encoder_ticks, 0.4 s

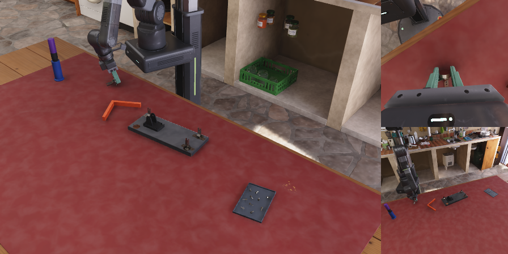R joints -36 45 110 18 37 29, 327 165 26, -26 4 -96, 14 99 0, 28. Torso joints 438. Base. Camera 864 1816 971, -40 -70 -59, -87 50 0
1643,2558,3304,2248,2473,2373,28,438,0,0,2048

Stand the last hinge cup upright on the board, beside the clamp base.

1646,2530,3300,2234,2504,2386,0,438,0,0,2048
